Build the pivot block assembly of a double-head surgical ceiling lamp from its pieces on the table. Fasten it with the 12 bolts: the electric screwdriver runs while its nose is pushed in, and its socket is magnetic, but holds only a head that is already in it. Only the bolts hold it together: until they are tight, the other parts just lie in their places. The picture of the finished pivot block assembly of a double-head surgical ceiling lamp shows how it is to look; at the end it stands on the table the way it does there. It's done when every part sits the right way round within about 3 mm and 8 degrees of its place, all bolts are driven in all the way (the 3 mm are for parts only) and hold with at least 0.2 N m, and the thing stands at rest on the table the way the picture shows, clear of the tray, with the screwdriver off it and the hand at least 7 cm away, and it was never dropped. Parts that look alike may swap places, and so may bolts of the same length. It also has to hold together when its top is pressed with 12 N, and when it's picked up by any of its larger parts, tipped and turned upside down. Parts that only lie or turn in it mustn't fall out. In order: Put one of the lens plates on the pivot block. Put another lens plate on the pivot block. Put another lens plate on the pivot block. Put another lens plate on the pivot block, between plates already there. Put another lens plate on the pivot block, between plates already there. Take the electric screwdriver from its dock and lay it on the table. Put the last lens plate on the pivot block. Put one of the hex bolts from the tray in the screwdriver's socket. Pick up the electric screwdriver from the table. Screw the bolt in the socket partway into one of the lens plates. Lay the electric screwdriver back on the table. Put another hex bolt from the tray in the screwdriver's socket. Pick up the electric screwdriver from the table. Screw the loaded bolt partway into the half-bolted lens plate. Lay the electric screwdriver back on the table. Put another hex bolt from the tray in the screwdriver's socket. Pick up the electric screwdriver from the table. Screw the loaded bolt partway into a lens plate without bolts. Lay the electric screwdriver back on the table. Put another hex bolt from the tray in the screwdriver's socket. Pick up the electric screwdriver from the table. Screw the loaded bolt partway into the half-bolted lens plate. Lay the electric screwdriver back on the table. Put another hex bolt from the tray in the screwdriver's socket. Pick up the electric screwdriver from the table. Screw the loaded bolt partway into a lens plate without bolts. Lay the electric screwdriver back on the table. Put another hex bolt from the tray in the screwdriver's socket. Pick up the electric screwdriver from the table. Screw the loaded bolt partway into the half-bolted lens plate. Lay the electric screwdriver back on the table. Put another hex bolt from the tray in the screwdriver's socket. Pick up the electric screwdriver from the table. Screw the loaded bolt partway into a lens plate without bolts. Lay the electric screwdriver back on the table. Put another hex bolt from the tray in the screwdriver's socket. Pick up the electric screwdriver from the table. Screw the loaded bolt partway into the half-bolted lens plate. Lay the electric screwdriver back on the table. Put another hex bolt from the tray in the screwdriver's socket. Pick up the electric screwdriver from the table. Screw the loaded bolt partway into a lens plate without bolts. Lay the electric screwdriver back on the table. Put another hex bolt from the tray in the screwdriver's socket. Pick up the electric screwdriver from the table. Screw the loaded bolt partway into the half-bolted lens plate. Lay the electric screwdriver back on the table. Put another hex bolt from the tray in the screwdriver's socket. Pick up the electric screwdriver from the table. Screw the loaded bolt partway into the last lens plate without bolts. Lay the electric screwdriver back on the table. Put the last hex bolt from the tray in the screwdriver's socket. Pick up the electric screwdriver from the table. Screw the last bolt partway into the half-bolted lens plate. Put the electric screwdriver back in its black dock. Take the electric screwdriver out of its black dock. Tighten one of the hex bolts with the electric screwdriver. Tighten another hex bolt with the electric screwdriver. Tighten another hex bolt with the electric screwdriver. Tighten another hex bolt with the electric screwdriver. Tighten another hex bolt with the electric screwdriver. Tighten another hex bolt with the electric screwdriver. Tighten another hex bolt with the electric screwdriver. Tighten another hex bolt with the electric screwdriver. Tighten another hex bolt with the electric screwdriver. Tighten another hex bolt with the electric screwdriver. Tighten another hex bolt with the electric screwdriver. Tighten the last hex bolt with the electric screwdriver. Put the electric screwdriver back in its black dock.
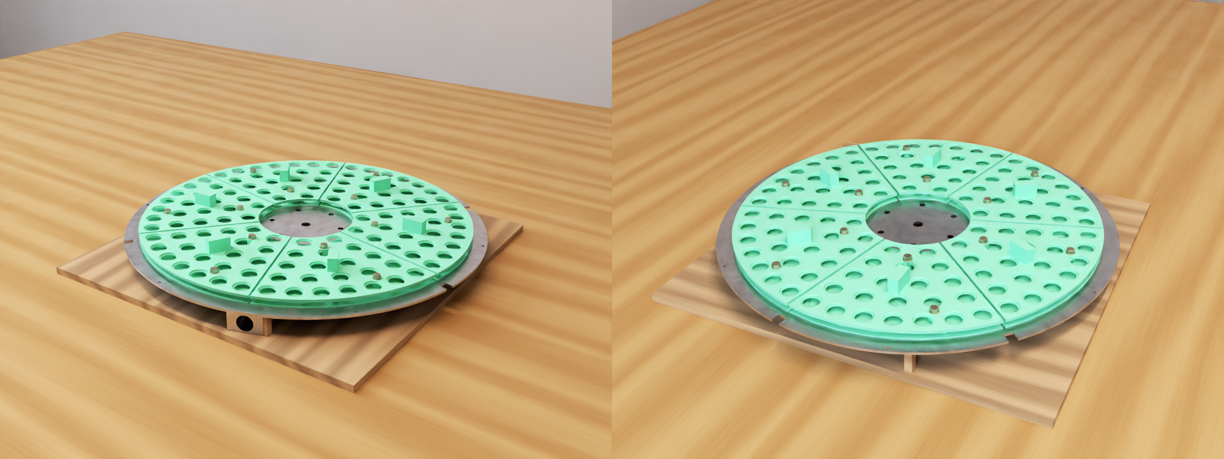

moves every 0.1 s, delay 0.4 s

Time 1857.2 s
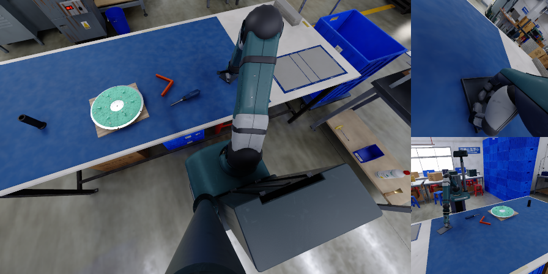C569 R538680425499600496508504600001t518535606i518558607m506543574e535556345

Ri500499501m500500497
R500500500t500501500i500498501m500500497
Rm500500497
Rt500502500i500498500m500500497
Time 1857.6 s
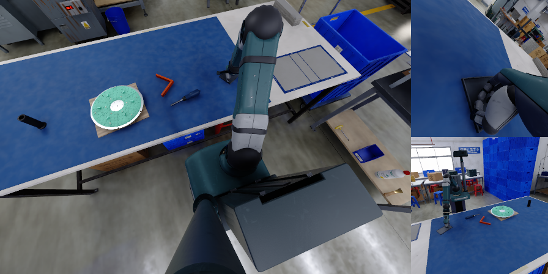C569 R537681425499600496508504600000t518539605i519555605m506543570e535556345

Rm500500497
Rt500503500m500501498
Rt500503499m500501498
Ri500498500
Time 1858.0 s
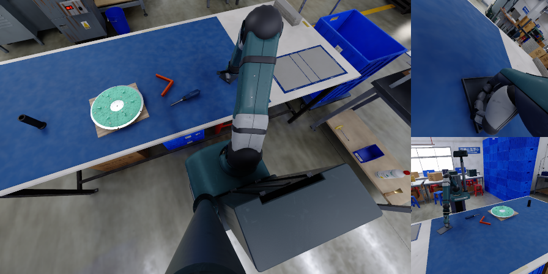C569 R537681425499600496508504600000t518539605i519553606m506543566e535556345

Rm500501499
hold
Ri500497499
hold
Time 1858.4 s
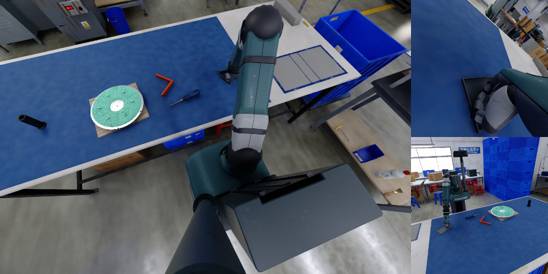C569 R537681425499600496508504600000t518540605i519554606m506544563e535556345

hold
hold
hold
hold
